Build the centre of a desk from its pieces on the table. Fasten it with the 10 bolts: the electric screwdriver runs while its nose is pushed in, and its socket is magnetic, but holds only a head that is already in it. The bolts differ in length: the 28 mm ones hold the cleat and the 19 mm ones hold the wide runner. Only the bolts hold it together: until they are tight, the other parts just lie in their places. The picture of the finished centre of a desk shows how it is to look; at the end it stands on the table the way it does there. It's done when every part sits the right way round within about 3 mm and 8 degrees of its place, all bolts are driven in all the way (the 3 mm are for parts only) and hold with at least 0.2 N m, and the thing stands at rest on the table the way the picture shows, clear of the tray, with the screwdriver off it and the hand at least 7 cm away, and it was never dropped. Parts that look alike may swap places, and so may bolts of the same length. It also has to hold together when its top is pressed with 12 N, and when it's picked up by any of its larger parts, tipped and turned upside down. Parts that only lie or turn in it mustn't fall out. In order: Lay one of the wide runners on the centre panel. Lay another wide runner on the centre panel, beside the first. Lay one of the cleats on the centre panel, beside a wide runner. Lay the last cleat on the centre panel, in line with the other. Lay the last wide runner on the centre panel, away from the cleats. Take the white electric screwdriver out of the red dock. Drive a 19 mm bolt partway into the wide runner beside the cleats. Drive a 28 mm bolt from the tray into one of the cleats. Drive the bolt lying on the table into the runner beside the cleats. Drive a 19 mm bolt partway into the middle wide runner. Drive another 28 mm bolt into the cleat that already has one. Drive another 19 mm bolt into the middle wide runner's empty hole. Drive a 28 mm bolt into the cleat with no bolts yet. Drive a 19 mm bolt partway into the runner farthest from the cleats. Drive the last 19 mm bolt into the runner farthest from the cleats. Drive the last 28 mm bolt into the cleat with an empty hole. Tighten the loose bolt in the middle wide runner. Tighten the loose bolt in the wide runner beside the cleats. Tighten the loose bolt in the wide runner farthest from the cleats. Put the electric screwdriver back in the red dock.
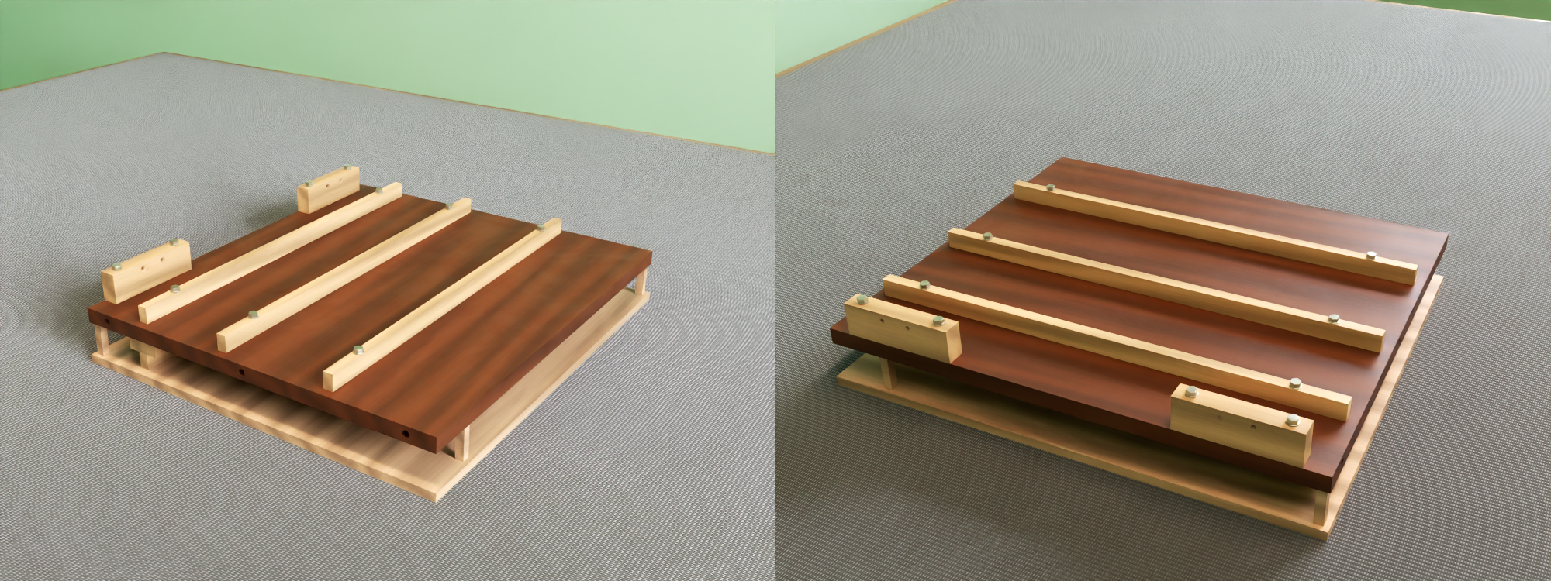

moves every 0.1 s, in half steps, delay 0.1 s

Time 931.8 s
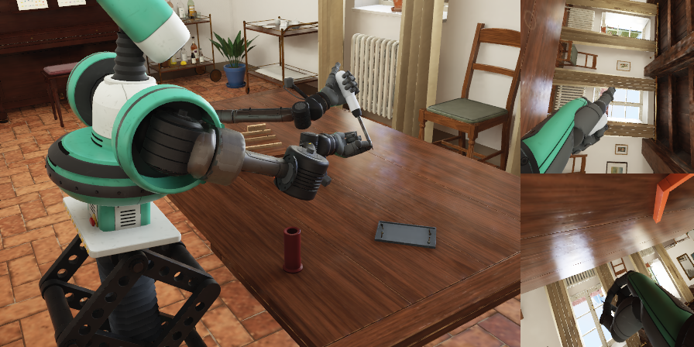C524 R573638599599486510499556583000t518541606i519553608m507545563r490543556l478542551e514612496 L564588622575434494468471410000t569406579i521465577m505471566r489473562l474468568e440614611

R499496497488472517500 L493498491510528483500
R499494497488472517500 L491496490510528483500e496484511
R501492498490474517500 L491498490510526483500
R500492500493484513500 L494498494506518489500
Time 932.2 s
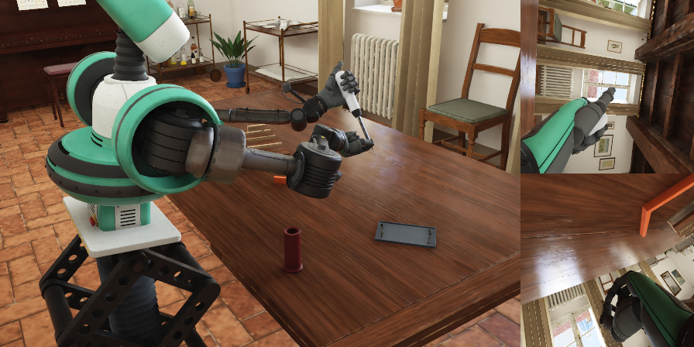C524 R573638599595500530476561576000t518541606i519553607m507545563r490543556l478542551e520607487 L562587620563427475447484417000t569406579i521465577m505471566r489473562l474468568e438613613

hold
hold
hold
L499500497500500500500
hold
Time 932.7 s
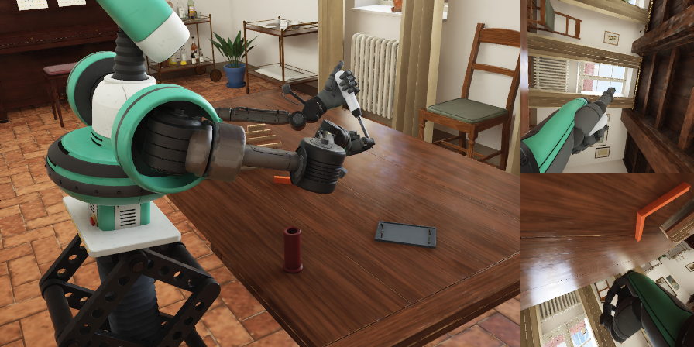C524 R573638599594504535470562573000t518541606i519553607m507545563r490543556l478542551e522603486 L562587619559425470443487419000t569406579i521465577m505471566r489473562l474468568e438611614

R501498498
R501500496501502498500 L500500500499498502500
R501502498504508495500 L502500501495490507500
R498502499508516490500 L503498503492482512500
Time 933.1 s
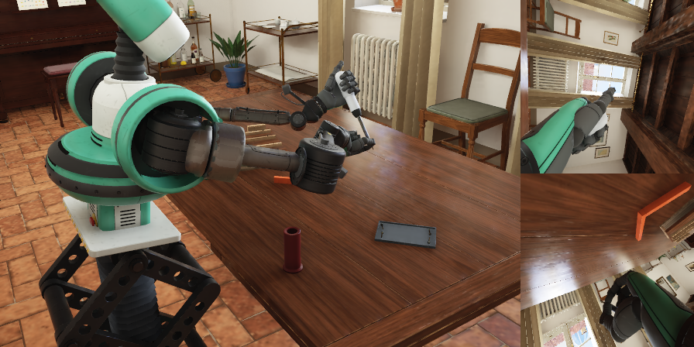C524 R573638599594503534471561573000t518541606i519553607m507545563r490543556l478542551e522604485 L562587619559425470443487419000t569406579i521465577m505471566r489473562l474468568e438611614

R498500499509522486500i503485488 L504498506491480514500
R500498500508522488500 L504498506492482512500
R498500499505514491500 L501498504495488509500
hold
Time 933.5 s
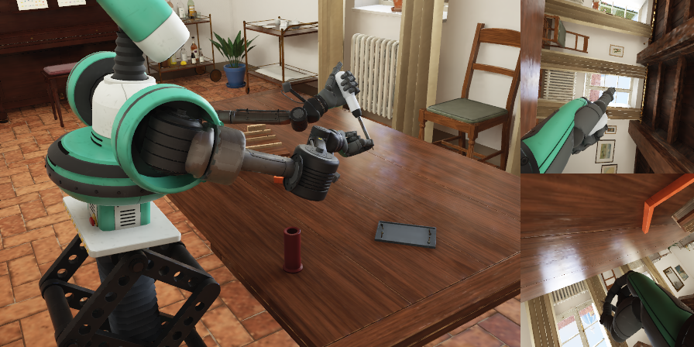C524 R574638599598494521486559580000t518541606i519553607m507545563r490543556l478542551e518609489 L563588621568429483455478413000t569406579i521465577m505471566r489473562l474468568e438614612

hold
R501498498
hold
L500496500
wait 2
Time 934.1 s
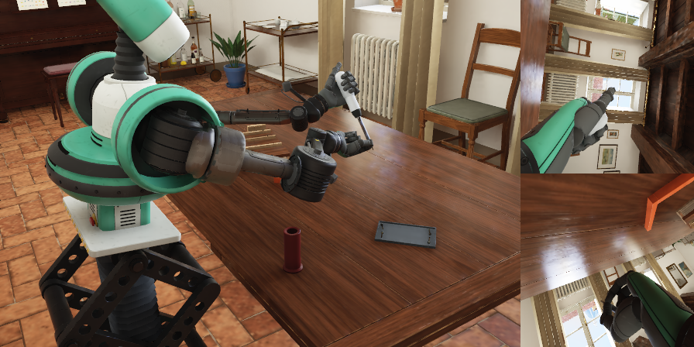C524 R573638599598492519489558581000t518541606i519553607m507545563r490543556l478542551e518610490 L563588621570430485457477413000t569406579i521465577m505471566r489473562l474468568e438614612

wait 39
R501500498t501510495i502490493
Rt500502499i500497499
Rt500499500i500501500
Rt500498500i500502500
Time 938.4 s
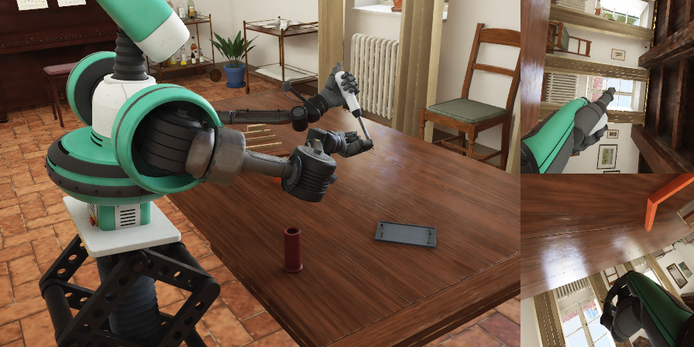C524 R573638599598492519489558580000t518541606i519553608m507545563r490543556l478542551e518610490 L563588621570430485457477413000t569406579i521465577m505471566r489473562l474468568e438614612

Rt500497500i500503500
Rt500497500i500503500
Rt500495500i499506500m500499503r500499502l500499501
Rt500495500m500499506r500500504l501498505
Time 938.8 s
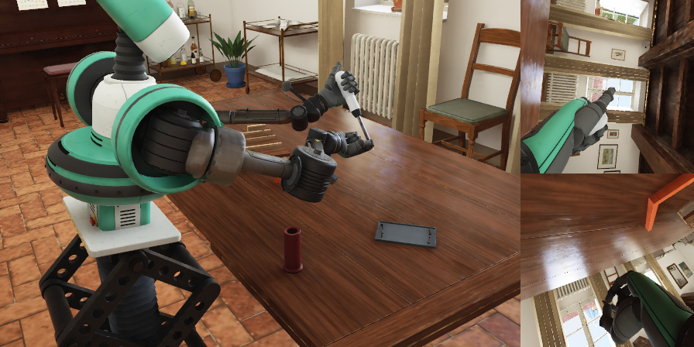C524 R574639598598492519489558580000t518537606i519557608m507545563r490543556l478542551e518610490 L563587621570430485457477413000t569406579i521465577m505471566r489473562l474468568e438614612

Rr500499504l500499503
Rm499500506l501498505
Rm499500505r500497504l500499504
Rm500500502r500498504
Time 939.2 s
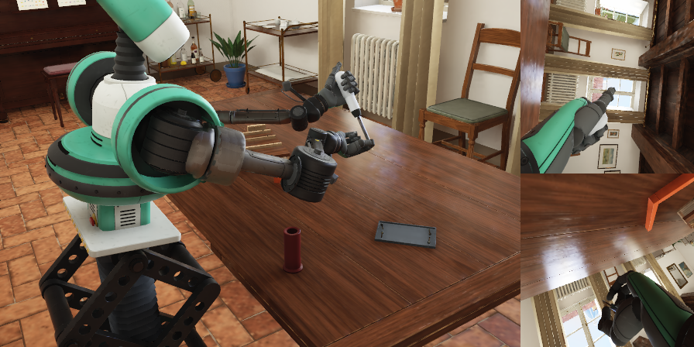C524 R574638598598492519489558580004t518533606i518561608m506543571r490542561l479539556e518610490 L563588621570430485457477413000t569406579i521465577m505471566r489473562l474468568e438614612

Rm500500502r500499504l500500502
Rm500500502
hold
hold
Rr500500501
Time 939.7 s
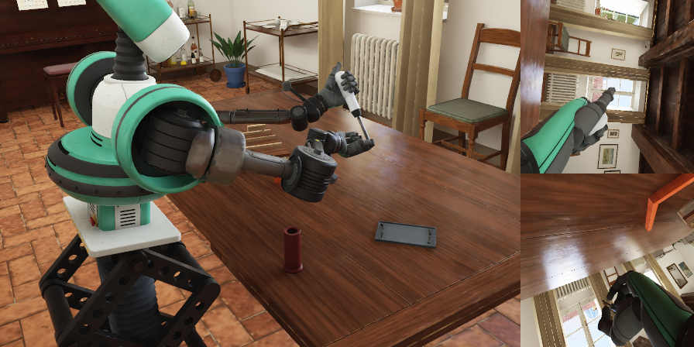C524 R574638598598492519489558580004t518533606i518561608m506543574r490540566l478539559e518610490 L563588621570430485457477413000t569406579i521465577m505471566r489473562l474468568e438614612

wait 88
R497500497 L498496499
R494504494502500501500 L497492501
R492510487506504502500 L493486508
R494512481511510504500 L484478515502498501500
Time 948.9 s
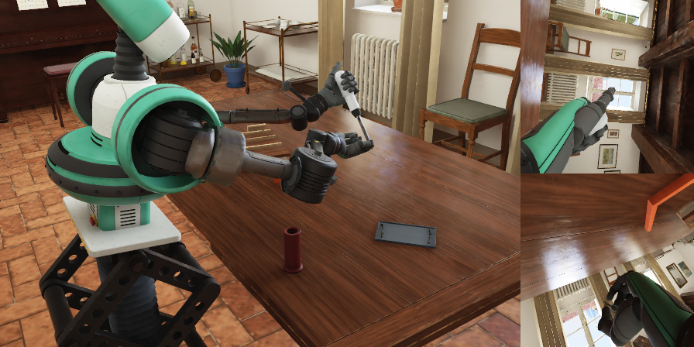C524 R573639598598493519489557581004t518533606i518561608m506543574r490540566l478539559e518610489 L563587621570430485457477413000t569406579i521465577m505471566r489473562l474468568e438614612

R498514476516516508500 L468478525503496503500
R501514473520520509500 L452484534504492506500e454492534
R504514472524524509500 L435494540506488508500
R508512473526526509500e489520500 L423502543507484511500
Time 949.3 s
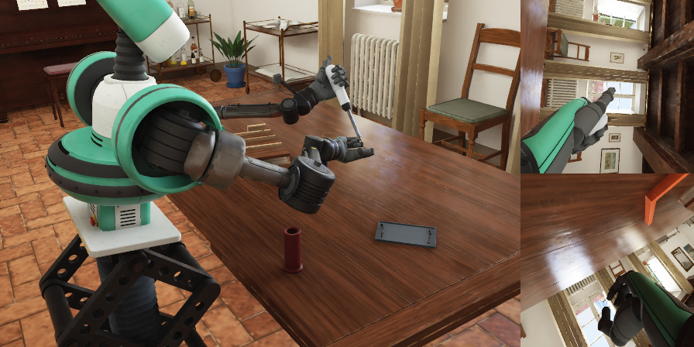C524 R573643592600497506496546589004t518533606i518561608m506543574r490540566l478539559e516615487 L555584627573433486462477410000t569406579i521465577m505471566r489473562l474468568e432613617

R508512471526526509500i500499500 L414508546509482512500
R511512470526524509500 L409508548511482512500e413482535
R511512468526524509500 L406506549511482512500
R509508469524524509500 L408506550509482512500
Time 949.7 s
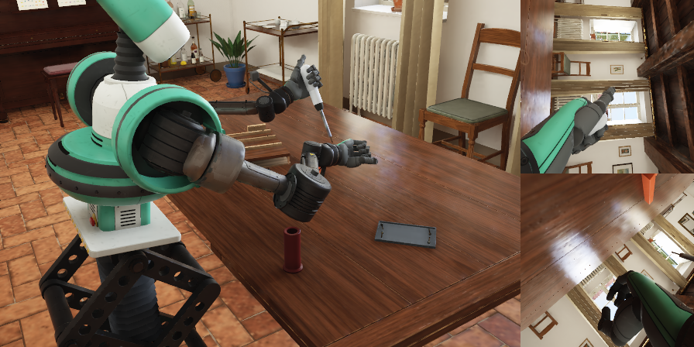C524 R576646585599505488510528595004t518533606i518561608m506543574r490540566l478539559e514619487 L537586638580441492476480405000t569406579i521465577m505471566r489473562l474468568e414611625

R507508469524526509500t500501500 L412508551509482512500
R507510469526526509500 L417508555511482512500
R509510469526526509500 L415508553511482512500
R509510469526524509500t500500501 L409508548511482512500e421452506
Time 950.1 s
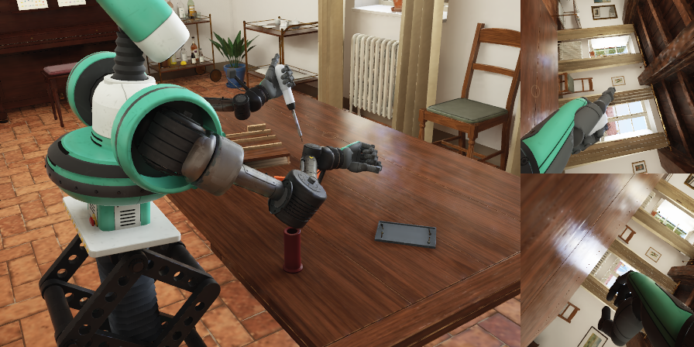C524 R577649577594518470529510595003t518534606i518561608m506543574r490540566l478539559e511623487 L517589650587450500492486401000t569406579i521465577m505471566r489473562l474468568e392604629

R511508470526524509500t500501500i500498500 L407510546511482512500r500499495
R511508468526524509500t500504498i500496498m500500499r500501498l500500499 L411510547511482512500
R511506468526526509500t500501500i500499500m500500501r500501500l500500501 L412512549509482512500
R511508468524526511500t500499500 L412510551509482512500
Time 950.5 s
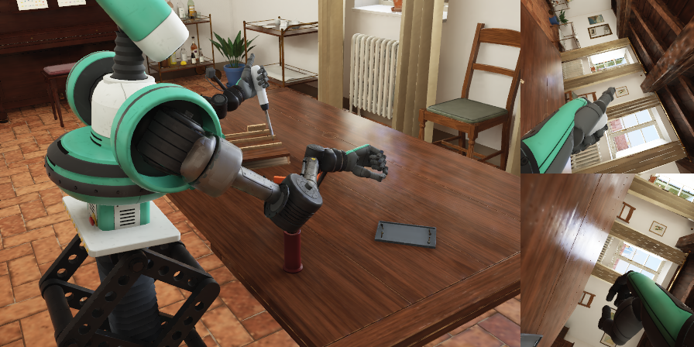C524 R579651571587530460543496590000t518536605i518558607m506543573r490540565l478539559e510625487 L500592659590457507504492400000t569406579i521465577m505471566r489473562l474468568e381595629

R511510468524524511500r500500501 L410510549511482512500
R511510468526524509500 L410510549511480512500
R511510468526524509500 L413510548508480513500
R511512468526526509500 L412508549508482513500
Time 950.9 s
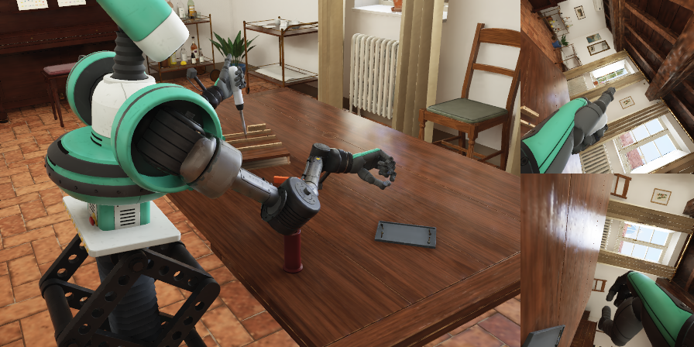C524 R582654564576545453559484579002t518534606i518559608m506543575r490541566l478539560e508626486 L481595669592465517518500402000t569406579i521465577m505471566r489473562l474468568e369584626

R511510468526526509500e501504496 L412508549509482512500
R511508468526524509500 L413508548507482511500
R512508466526524511500 L422508540505482510500
R510508465526524511500 L430510535505484510500e478474484
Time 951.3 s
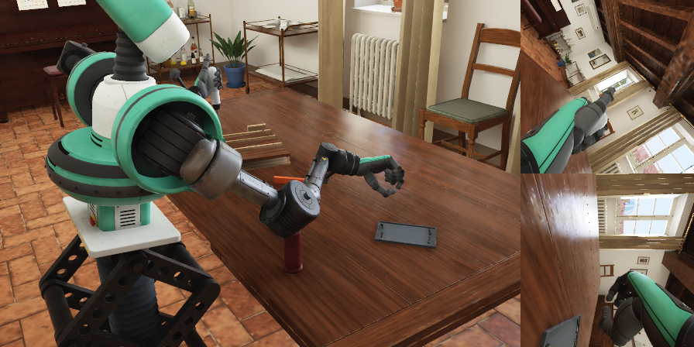C524 R584657557563560450574475563002t518534606i518559608m506543575r490541566l478539560e508628485 L463598680592471527530506405000t569406579i521465577m505471566r489473562l474468568e361573622

R510510465524526509500 L446516525503488510500
R513510464524526509500 L462518518502492505500
R513512464526524511500 L480522510501494503500
R515512465526524511500 L492518504
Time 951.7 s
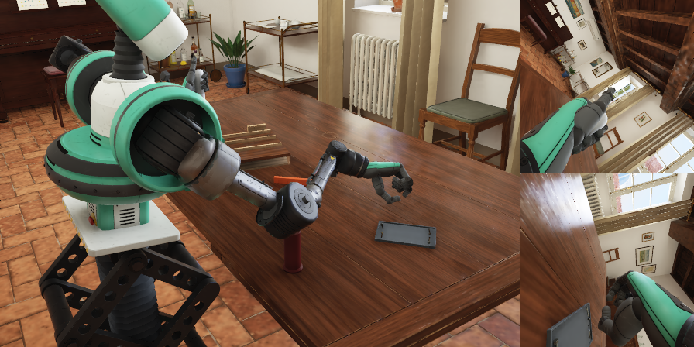C524 R586660550549573452586471543002t518534606i518559608m506543575r490541566l478539560e507628484 L452602685591475534537510408000t569406579i521465577m505471566r489473562l474468568e358570620

R514512467526524509500 L498510499
R511510468526526509500 L498502499499500502500
R512508466526526509500
R512508466526524511500
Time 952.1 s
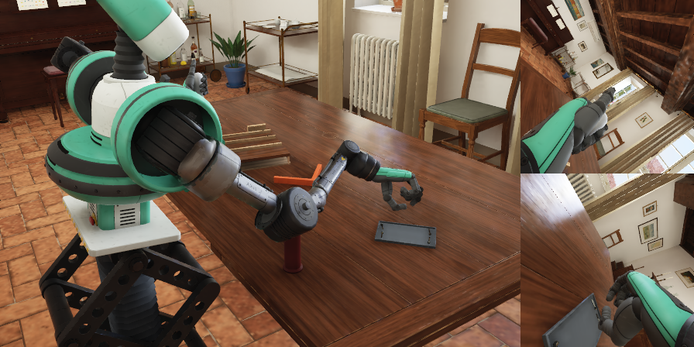C524 R588663544534585460594472521002t518534606i518559608m506543575r490541566l478539560e507629482 L452604686591476534538511408000t569406579i521465577m505471566r489473562l474468568e359571620

R513510464524524511500
R512512462524524509500
R512514462526524509500
R512512462526524509500 L501496498
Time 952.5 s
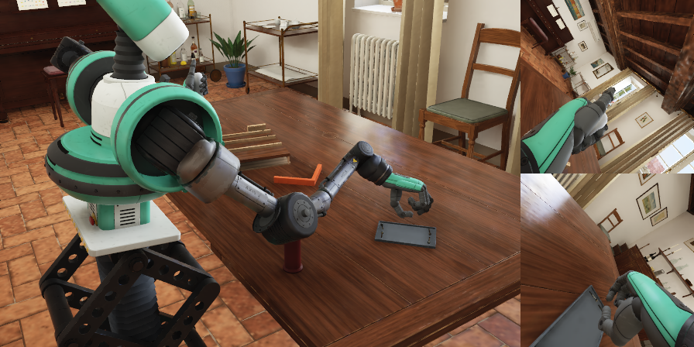C524 R590666536522594472597477499002t518534606i518559608m506543575r490541566l478539560e506630480 L452604686591476534538511408000t569406579i521465577m505471566r489473562l474468568e359571620

R513512462526526511500
R512512462526526511500
R508516465524522509500e502508482
R507518469521520507500
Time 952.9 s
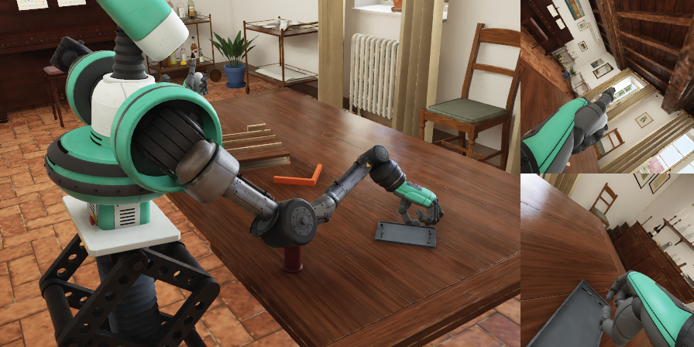C524 R592669529510599490596488475002t518534606i518559608m506543575r490541566l478539560e506632476 L452604685591476534538511408000t569406579i521465577m505471566r489473562l474468568e359571620

R507522475517516506500
R504522482511510504500
R501522490506506502500
R499516496
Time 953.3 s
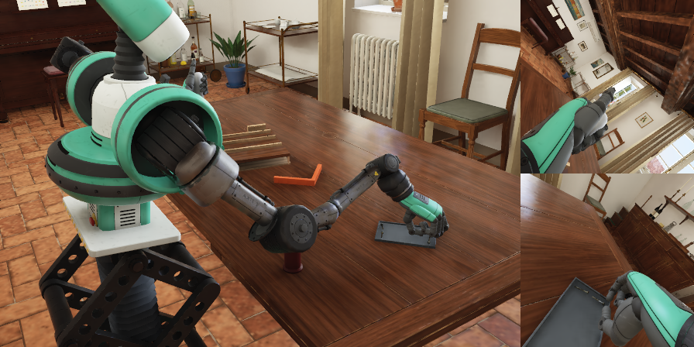C524 R593674525506600498594494467002t518534606i518559608m506543575r490541566l478539560e506633474 L452604685591476534538511408000t569406579i521465577m505471566r489473562l474468568e359571620

R501508498500500500500
hold
hold
hold
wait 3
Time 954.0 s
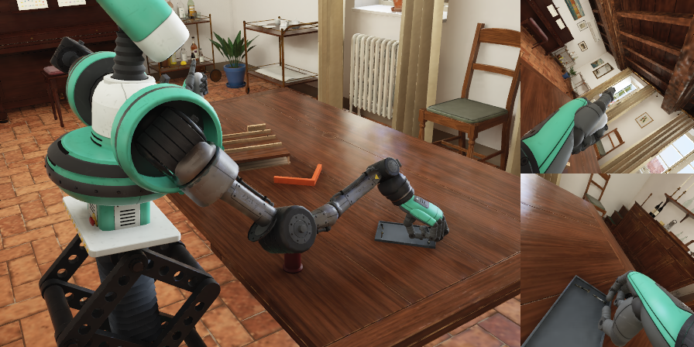C524 R593675525506600498594494466002t518534606i518559608m506543575r490541566l478539560e505633475 L452604685591476534538511408000t569406579i521465577m505471566r489473562l474468568e359571620

hold
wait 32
L498500499
L496504499
L496506499
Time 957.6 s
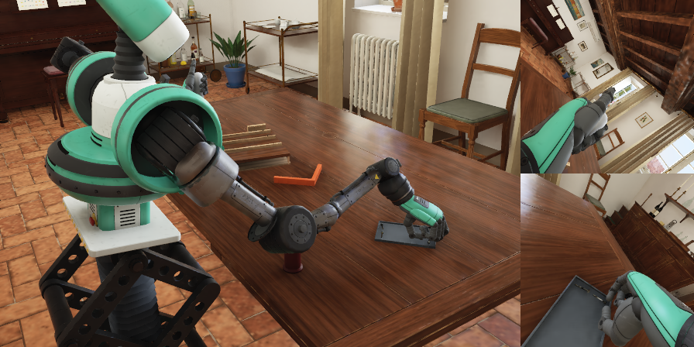C524 R593675525506600498594494466002t518534606i518559608m506543575r490541566l478539560e505633474 L452604685591476534538511408000t569406579i521465577m505471566r489473562l474468568e359571620

L497506501
L497506501
L498506499
hold
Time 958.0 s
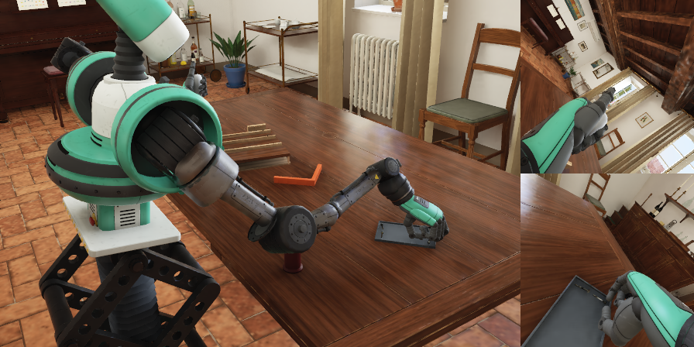C524 R593675525506600498594494466002t518534606i518559608m506543575r490541566l478539560e505633474 L451606686591476534538511408000t569406579i521465577m505471566r489473562l474468568e359571620

L501500498
hold
hold
hold
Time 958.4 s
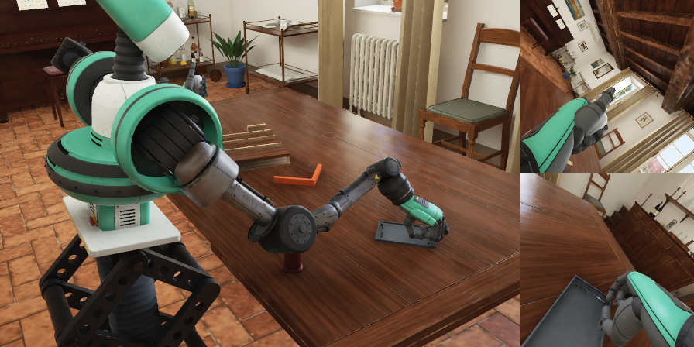C524 R593675525506600498594494466002t518534606i518559608m506543575r490541566l478539560e505633474 L451606686591476534538511408000t569406579i521465577m505471566r489473562l474468568e359572620

hold
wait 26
L500498500
L498496499
L498494499
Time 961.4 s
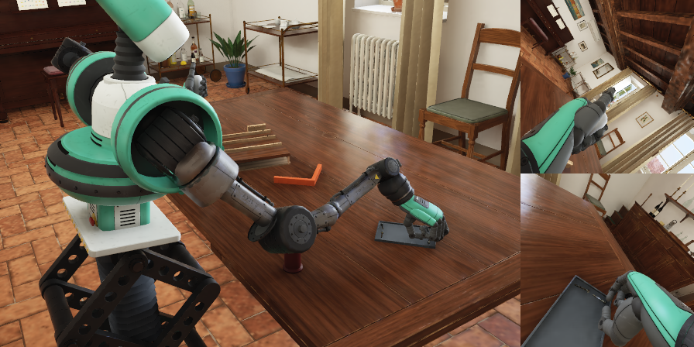C524 R593675525506600498594494466002t518534606i518559608m506543575r490541566l478539560e505633474 L451606686591476534538511408000t569406579i521465577m505471566r489473562l474468568e359572620

L501496498
L503496497
L503498497
L503498499
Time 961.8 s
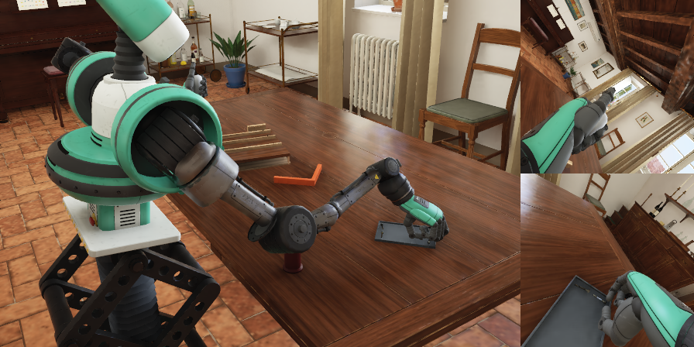C524 R593675525506600498594494466002t518534606i518559608m506543575r490541566l478539560e505633474 L451606685591476534538511408000t569406579i521465577m505471566r489473562l474468568e359571620

hold
hold
hold
hold
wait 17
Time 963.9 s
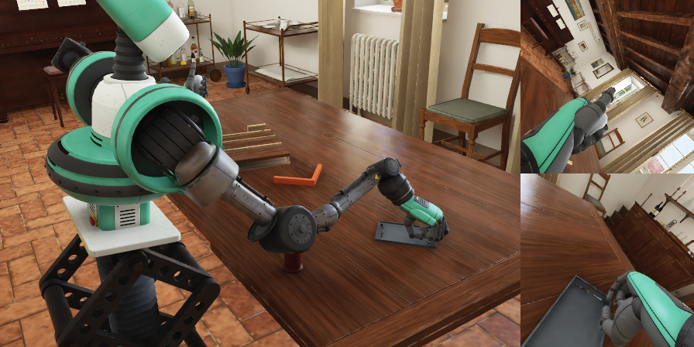C524 R593675525506600498594494466002t518534606i518559608m506543575r490541566l478539560e505633474 L452606685591476534538511408000t569406579i521465577m505471566r489473562l474468568e359572620

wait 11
L498496499
hold
L500498500
L500502500
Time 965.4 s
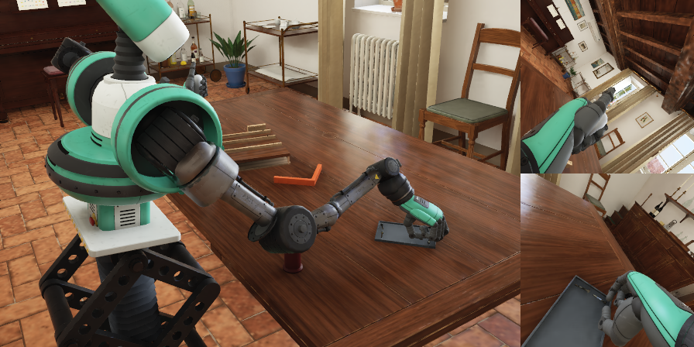C524 R593675525506600498594494466002t518534606i518559608m506543575r490541566l478539560e505633474 L451606685591476534538511408000t569406579i521465577m505471566r489473562l474468568e359571620

L498502499
L499504497
L499504497
L500506500
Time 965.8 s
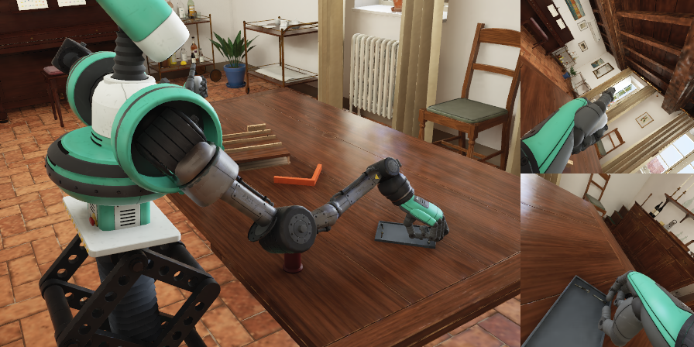C524 R593675525506600498594494466002t518534606i518559608m506543575r490541566l478539560e505633474 L451607685591476534538511408000t569406579i521465577m505471566r489473562l474468568e360572621

L500504500
L501502496
L503500492
L502500494
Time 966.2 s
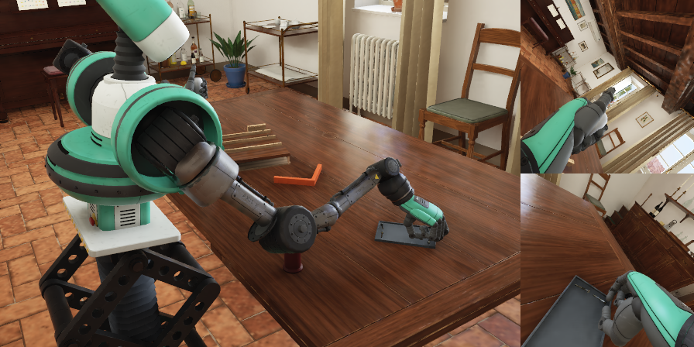C524 R593675525506600498594494466002t518534606i518559608m506543575r490541566l478539560e505633474 L452608685591476534538511408000t569406579i521465577m505471566r489473562l474468568e360573621

L501500498
L500500500
L500500500
L500502500
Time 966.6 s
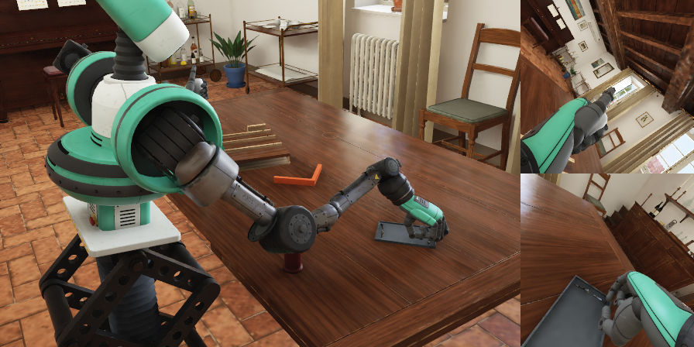C524 R593675525506600498594494466002t518534606i518559608m506543575r490541566l478539560e505633474 L452609685591476534538511408000t569406579i521465577m505471566r489473562l474468568e360573621

hold
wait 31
L500500500
L500506500
L501512498
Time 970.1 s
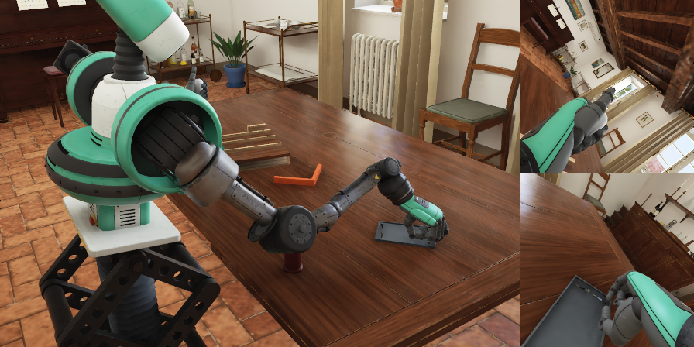C524 R593675525506600498594494466002t518534606i518559608m506543575r490541566l478539560e505633474 L452609685591475534538511408000t569406579i521465577m505471566r489473562l474468568e360574621

L499514497l500499496
L498512499
hold
L499510502
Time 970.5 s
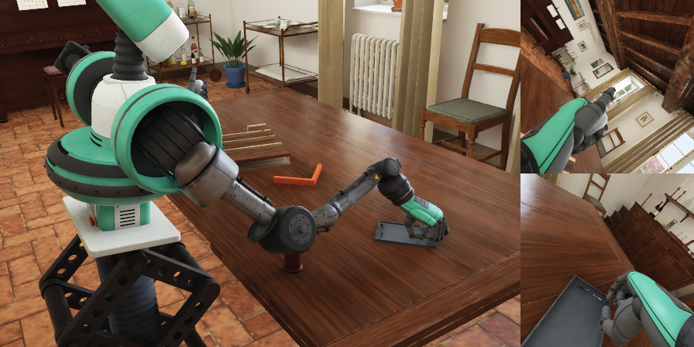C524 R593675525506600498594494466002t518534606i518559608m506543575r490541566l478539560e505633474 L452610685591476534538511408000t569406579i521465577m505471566r489473562l474468568e361574622

L497512501
hold
hold
hold
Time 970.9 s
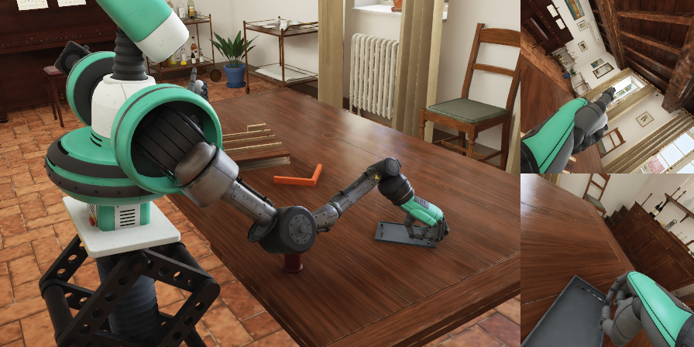C524 R593675524506600498594494466002t518534606i518559608m506543575r490541566l478539560e505633474 L452610685591476534538511408000t569406579i521465577m505471566r489473562l474468568e361574622

hold
hold
hold
L497512501
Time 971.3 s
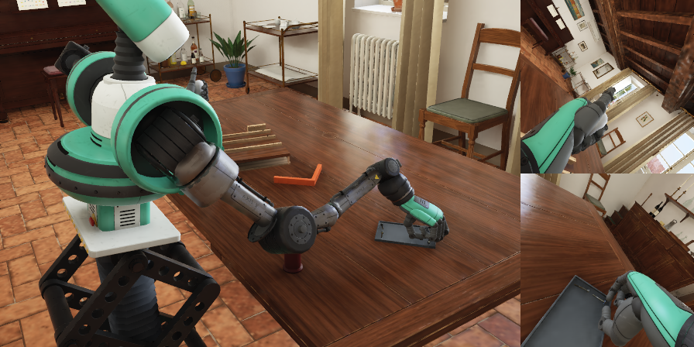C524 R593675525506600498594494466002t518534606i518559608m506543575r490541566l478539560e505633475 L452610685591476534538511408000t569406579i521465577m505471566r489473562l474468568e361574622

hold
hold
hold
hold
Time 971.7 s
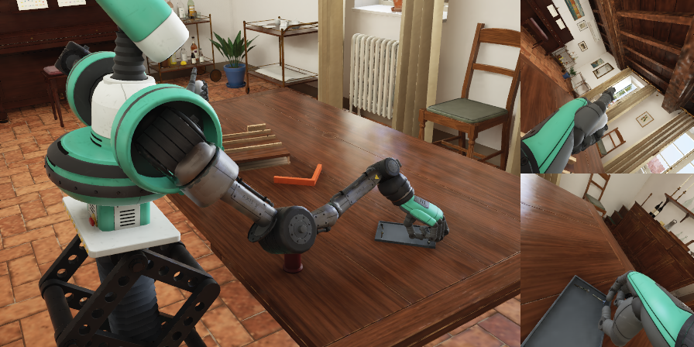C524 R593675525506600499594494466002t518534606i518559608m506543575r490541566l478539560e505633475 L452610685591476534538511408000t569406579i521465577m505471566r489473562l474468568e361575622

L497512501
hold
hold
hold
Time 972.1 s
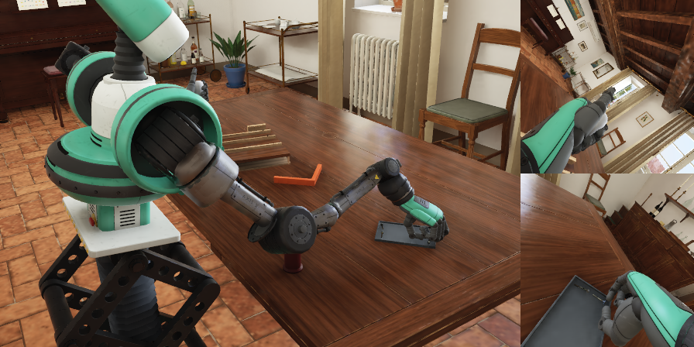C524 R593675524506600499594494466002t518534606i518559608m506543575r490541566l478539560e505633475 L452611685591476534538511408000t569406579i521465577m505471566r489473562l474468568e361575622

hold
L497512501
hold
hold
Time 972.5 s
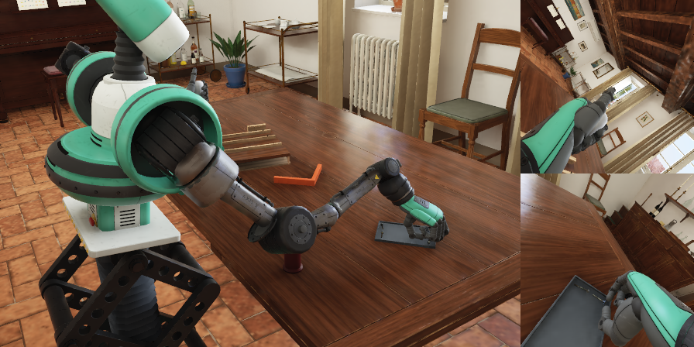C524 R593675525506600499594494466002t518534606i518559608m506543575r490541566l478539560e505633475 L452611685591476534538511408000t569406579i521465577m505471566r489473562l474468568e361575622

hold
L497512501
hold
hold
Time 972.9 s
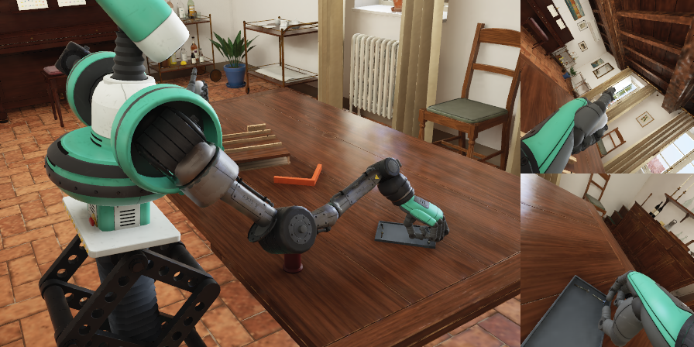C524 R593675525506600499594494466002t518534606i518559608m506543575r490541566l478539560e505633474 L452611685591476534538511408000t569406579i521465577m505471566r489473562l474468568e361575622

hold
L497512501
hold
hold
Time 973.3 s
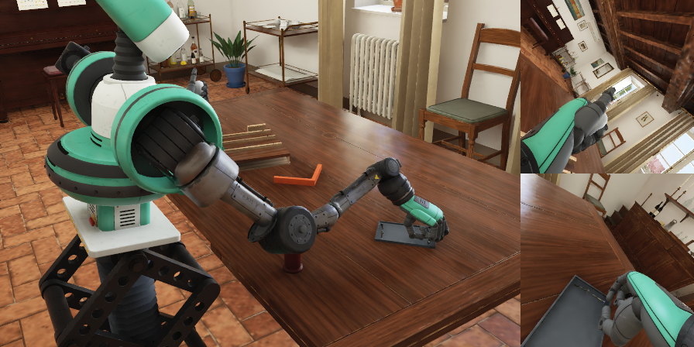C524 R593675525506600499594494466002t518534606i518559608m506543575r490541566l478539560e505633474 L452611685591476534538511408000t569406579i521465577m505471566r489473562l474468568e361575622

hold
L498512499
hold
hold
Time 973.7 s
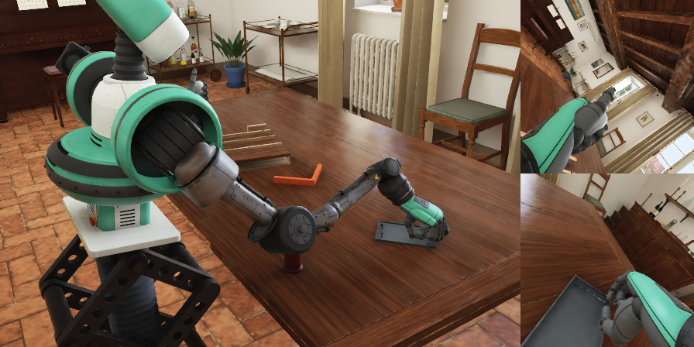C524 R593675525506600499594494466002t518534606i518559608m506543575r490541566l478539560e505633475 L452611685591476534538511408000t569406579i521465577m505471566r489473562l474468568e361575622

L497512501
hold
hold
L497512501
